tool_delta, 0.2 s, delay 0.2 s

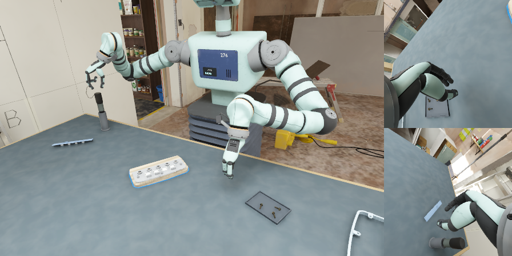R -432 272 1005, 0 100 0, -95 0 -31, 15, tips 13 20 104, 13 59 105, 5 36 62. L 105 462 618, 9 97 21, 41 -23 88, 17, tips 13 -25 105, 18 -53 105, 3 -56 105. Base. Camera 549, -2 44 90, 100 4 0

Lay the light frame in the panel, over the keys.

R500500500500500500499t499500500i500499500m500500500 L408486496506507469483t501482494i499512496m500506498 B500500500
